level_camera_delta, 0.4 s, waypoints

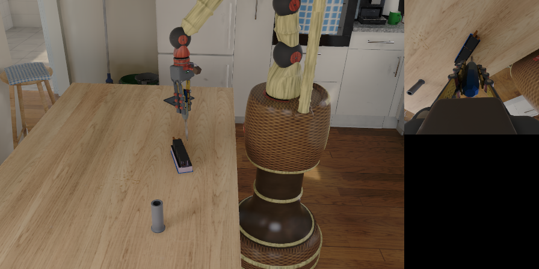R -61 710 1476, 6 99 -10, 64 4 77, 29. Base. Camera 944, 1 49 87, 100 -1 0

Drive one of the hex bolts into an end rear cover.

R523512413506478511486
